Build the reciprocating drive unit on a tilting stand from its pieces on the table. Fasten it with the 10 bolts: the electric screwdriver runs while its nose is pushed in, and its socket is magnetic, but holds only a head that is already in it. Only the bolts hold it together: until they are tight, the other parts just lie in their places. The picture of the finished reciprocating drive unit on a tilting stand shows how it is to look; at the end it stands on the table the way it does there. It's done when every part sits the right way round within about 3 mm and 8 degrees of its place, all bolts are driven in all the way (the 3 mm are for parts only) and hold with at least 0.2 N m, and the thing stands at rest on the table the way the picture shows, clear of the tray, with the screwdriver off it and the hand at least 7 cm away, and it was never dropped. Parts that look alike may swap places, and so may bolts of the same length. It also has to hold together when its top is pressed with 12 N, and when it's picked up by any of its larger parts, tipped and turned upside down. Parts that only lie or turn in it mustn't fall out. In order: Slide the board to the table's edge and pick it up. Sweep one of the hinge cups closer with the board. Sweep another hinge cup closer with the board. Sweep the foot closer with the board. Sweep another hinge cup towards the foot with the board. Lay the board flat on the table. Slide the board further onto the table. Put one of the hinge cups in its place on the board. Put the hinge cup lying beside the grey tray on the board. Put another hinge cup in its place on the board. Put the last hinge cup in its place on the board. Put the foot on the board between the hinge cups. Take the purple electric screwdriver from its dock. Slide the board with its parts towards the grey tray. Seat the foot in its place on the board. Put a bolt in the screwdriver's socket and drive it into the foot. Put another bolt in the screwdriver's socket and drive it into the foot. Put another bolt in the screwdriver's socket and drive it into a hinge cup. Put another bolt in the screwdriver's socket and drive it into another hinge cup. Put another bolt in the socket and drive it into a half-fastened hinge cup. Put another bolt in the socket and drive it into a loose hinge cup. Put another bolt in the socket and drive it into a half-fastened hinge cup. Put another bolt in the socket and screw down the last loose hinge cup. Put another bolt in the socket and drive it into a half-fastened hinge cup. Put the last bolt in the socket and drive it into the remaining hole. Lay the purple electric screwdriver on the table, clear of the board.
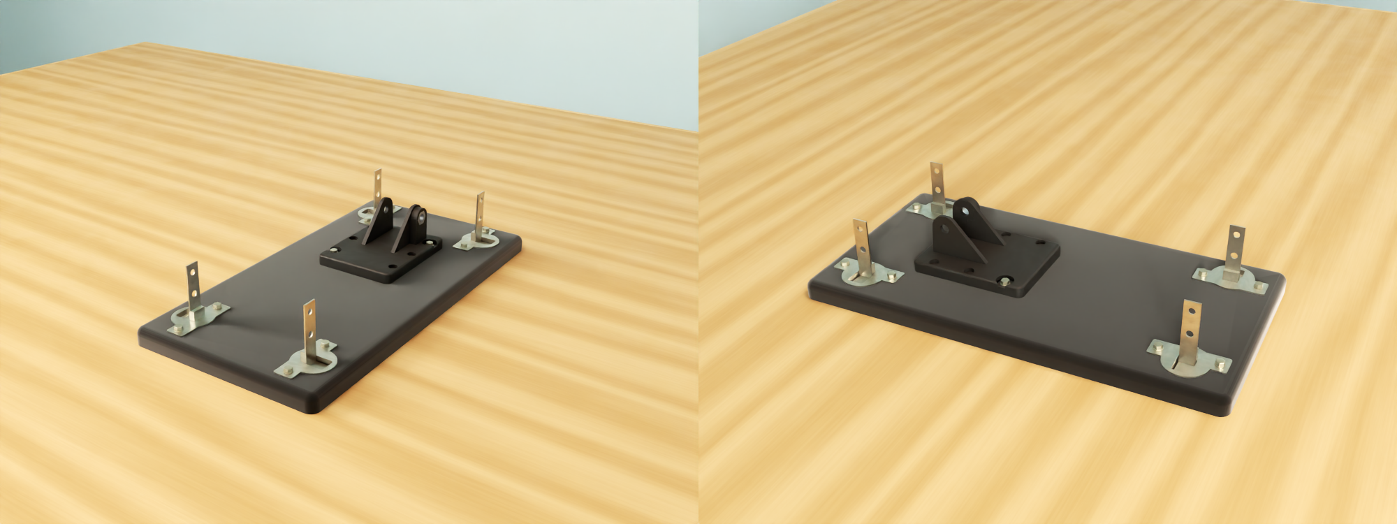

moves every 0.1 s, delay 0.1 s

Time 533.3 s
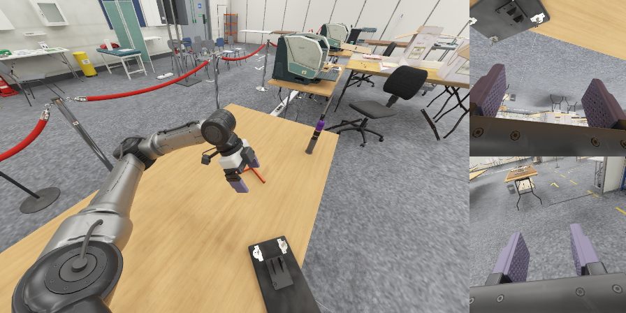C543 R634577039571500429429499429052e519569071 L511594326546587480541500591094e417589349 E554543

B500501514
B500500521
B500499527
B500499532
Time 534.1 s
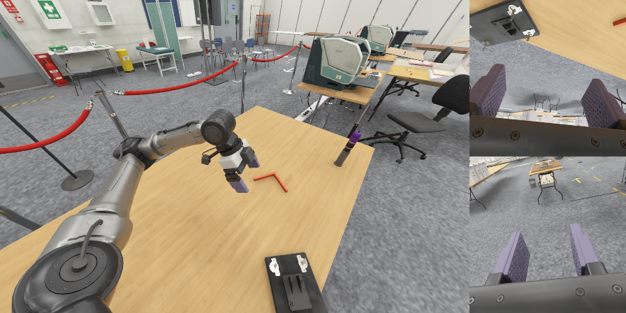C544 R640576041573501431431499427052e522567068 L510592325546587481538500592094e418587345 E554543

B500500559
B500499563
B500500567
B500500571
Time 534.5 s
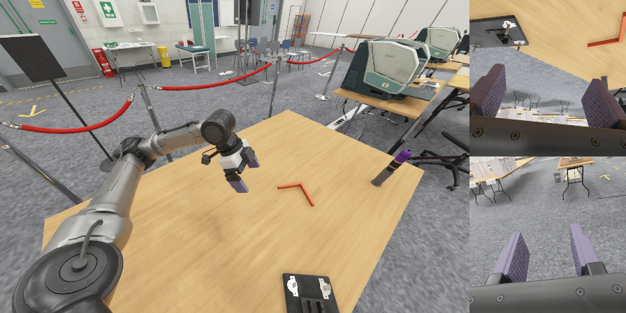C543 R643580052575501433434499425052e527571076 L504596331547587482535500594094e410591348 E554543

B500500575
B500500577
B500500580
B500500582
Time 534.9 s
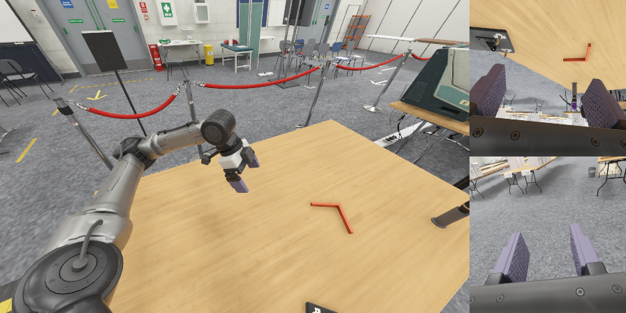C543 R642580046574501432432499426052e522571071 L508596328547587482537500593094e418590348 E554543

B500500584
B500500584
B500500585
B500500586
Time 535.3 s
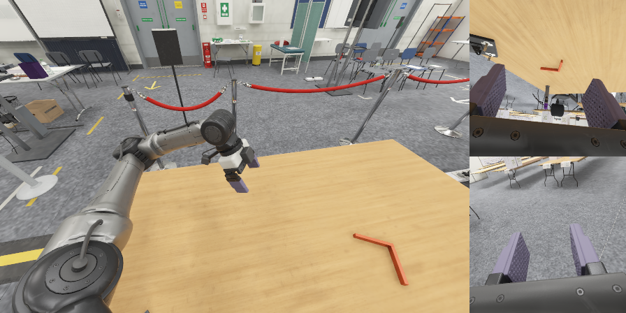C543 R646578051576501435435499424052e530569073 L503594328547587483534500594094e408589343 E554543

B500500586
B500500584
B500500583
B500500582
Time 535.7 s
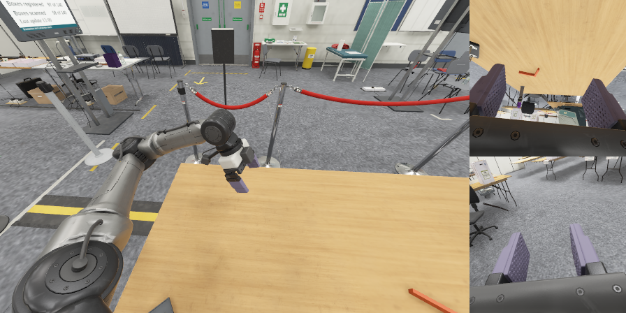C543 R641576047575501434434499425052e525567071 L499592326547587483534500594094e405587341 E554543

B500500580
B500500577
B500500574
B500500570
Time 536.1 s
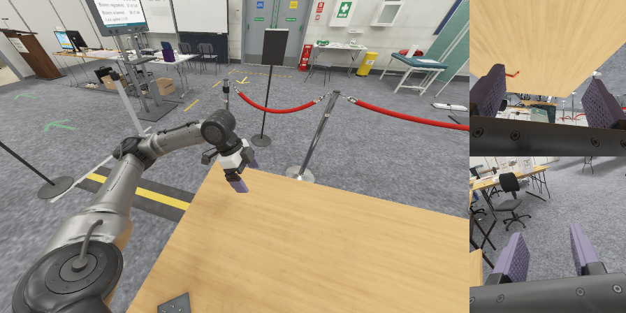C543 R640575045573501431431499427052e520566071 L508591329546587481538500593094e418586349 E554543

B500500566
B500500562
B500500558
B500500553
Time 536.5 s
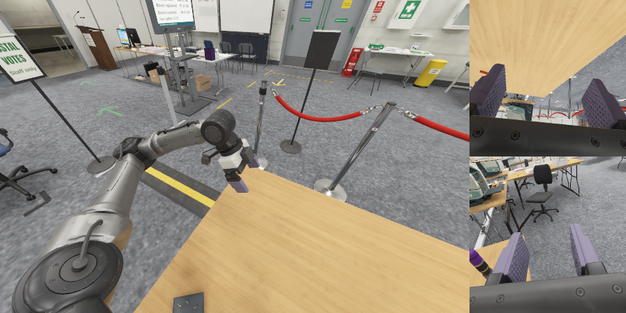C542 R640577047573501432432499427052e524568073 L505593329547587482537500593094e411587347 E554543

B500500548
B500500543
B500500537
B500500531
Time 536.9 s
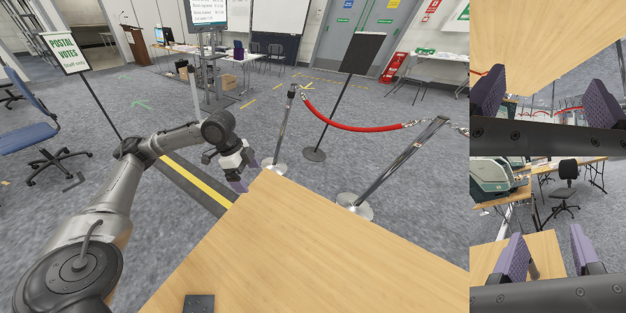C543 R634576043572501431431499428052e519567071 L505592327546587481538500592094e411586347 E554543

B500500525
B500500519
B500500513
hold
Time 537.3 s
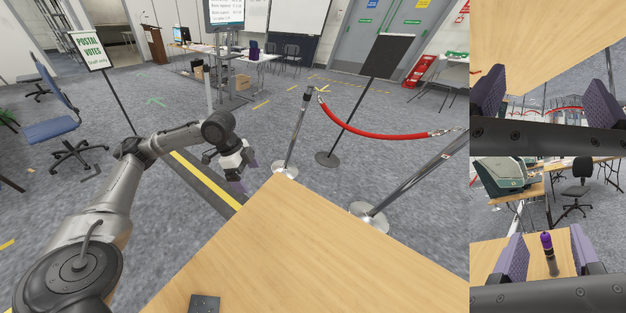C543 R637576041572501431431499428052e522566069 L508591325546587481539500592094e414586345 E554543

hold
hold
hold
hold
hold
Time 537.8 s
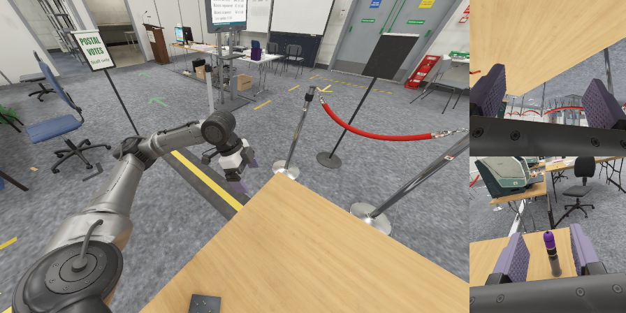C543 R636575040572501430430499428052e521566069 L509591325546587480539500592094e415586345 E554543

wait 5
R500501500 L500501500
R500504500 L500504500
R500510500e500510500 L500510500e500510500
R500516500e500518500 L500516500e501518500
R500521500e500524500 L500521500e501524501
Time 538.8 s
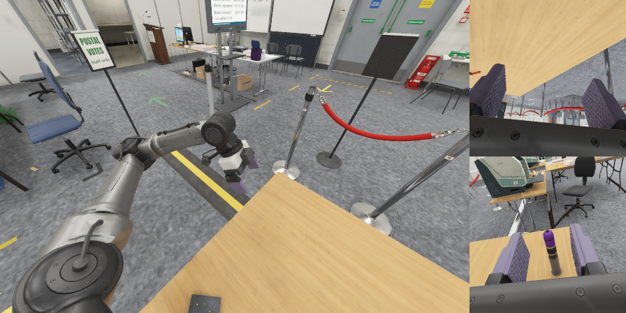C543 R635579040572501430430499428052e521570069 L509595325546587480539500592094e415590345 E554543

R500525500e500526500 L500525500e501526500
R500530500e500530500 L500530500e500531501
R500533500e500533500 L500532500e500533501
R500534500e500535500 L500534500e500535502
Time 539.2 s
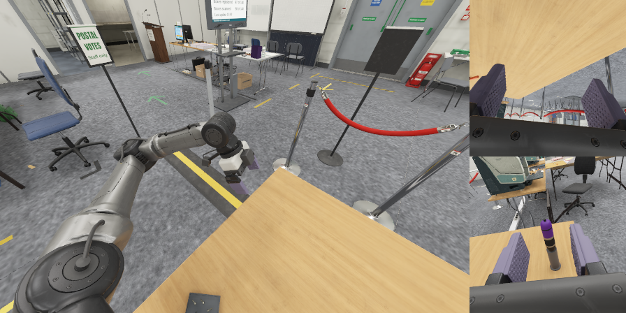C543 R636586040572501430430499428052e521579069 L509602325546587480539500592094e415598345 E554543

R500535500e500535500 L500535500e500536503
R500534500e500534501 L500534500e500535504
R500532500e500532500 L500533500e500533505
R500529500e500529500 L499529500e501530506
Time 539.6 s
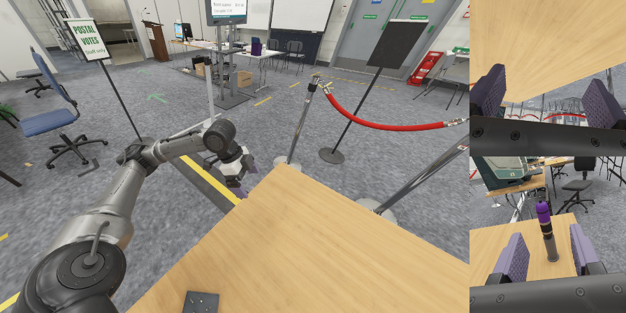C543 R635588042571500430430499429052e520579072 L510604328546587480540500592094e416598348 E554543

R500525500e500525500 L499525500e501526507
R500520500e500520500 L500520500e501521508
R500514500 L500514500e501515508
R500507500 L500508500e501508507
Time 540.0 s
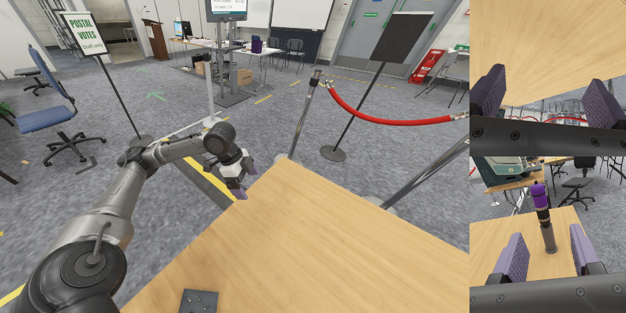C544 R634589039571501430430499429052e519581069 L509605325546587480540500592094e415600344 E554543

Re500501500
Le500500504
Re501495501 L500500500
R500502500
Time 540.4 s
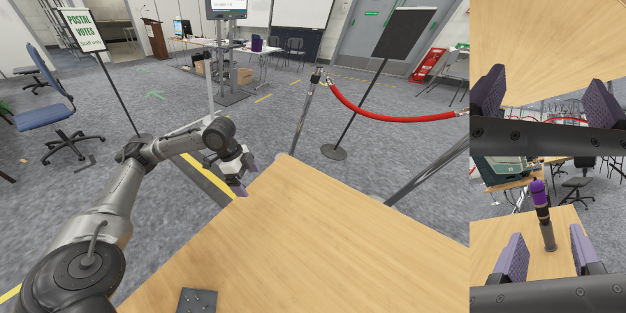C543 R635584037571501430430499429052e520576068 L511600324546587480540500592094e417595345 E554543

hold
E499500
E489499
E471495
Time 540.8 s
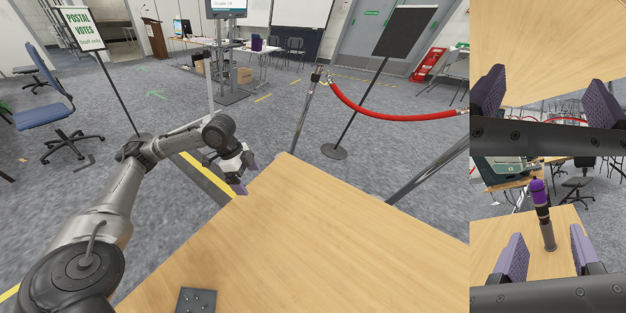C543 R635582040571501430430499429052e521572071 L512597327546587480540500591094e418592348 E554543

E447491
E422486
E397482
E375479
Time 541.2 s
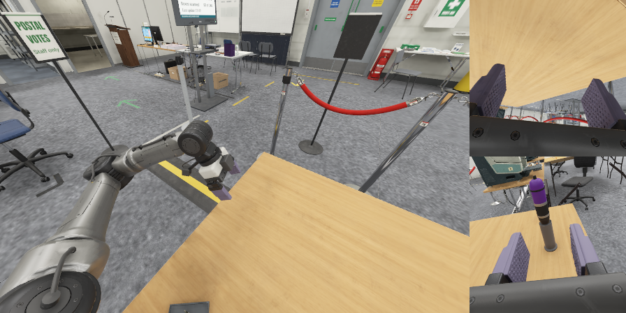C542 R661583060580501440440499420052e543574074 L498599326548587487527500596094e402594333 E543541

E356476
E341473
E330471
E323470
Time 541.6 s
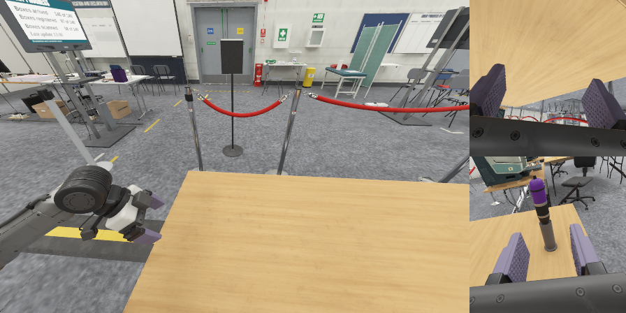C536 R722583160599501490490499401052e613573112 L446599306548587513474500597094e360593264 E510536

E322469
E325470
E333471
E345473
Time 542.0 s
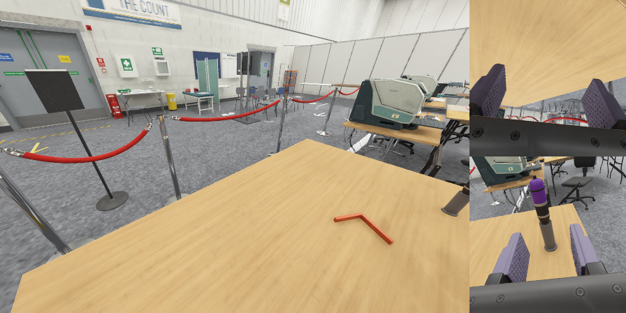C529 R705586337579501562562499421052e660577227 L405602250526587543414500552094e372597160 E466528

E362476
E382480
E405484
E431488
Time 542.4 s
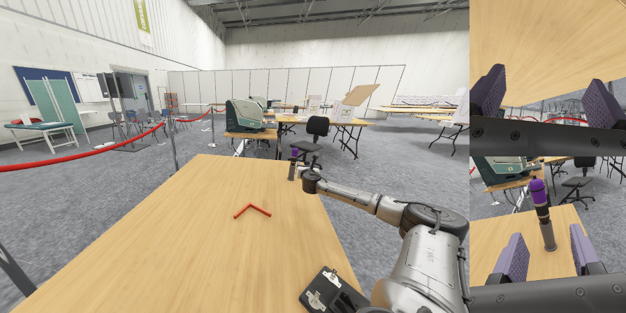C522 R591591442522501598598499478052e626582328 L414607185493587549401500486094e446602095 E426521

E458493
hold
hold
hold
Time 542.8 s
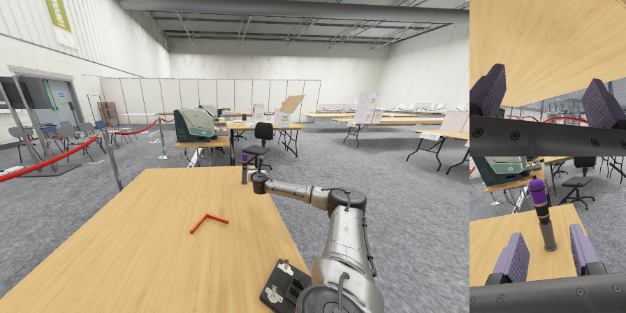C520 R526592457494501600600499506052e591583358 L428608160479587545409500458094e484603083 E416519

hold
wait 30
R499500502
R499500505
R498500510
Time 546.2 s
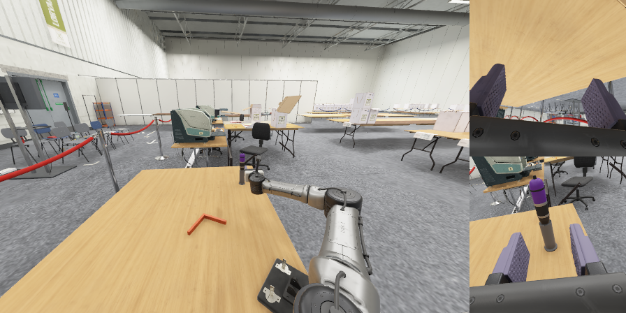C520 R522593458492501600600499508052e588583360 L429608159478587545410500457094e486603082 E415519

R496500514
R494500518
R493500522
R492500525500499500500
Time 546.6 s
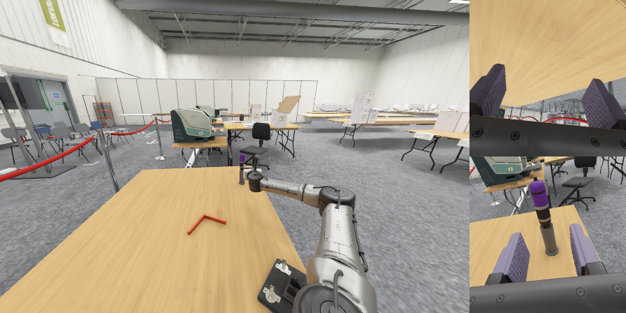C520 R520593465492501600600499508052e582583364 L429608159478587545410500457094e486603082 E415519

R493500526
R494500526e479505511
R495500526
R494500527
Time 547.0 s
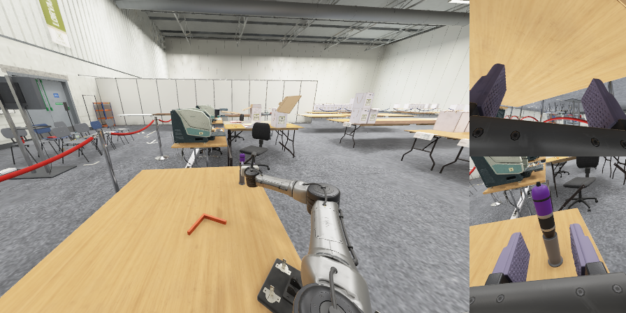C520 R517593476491501600600499509052e573584369 L429608159478587545410500457094e486603082 E415519

R494500527500499500500
R493499526
R493498524
R494499520
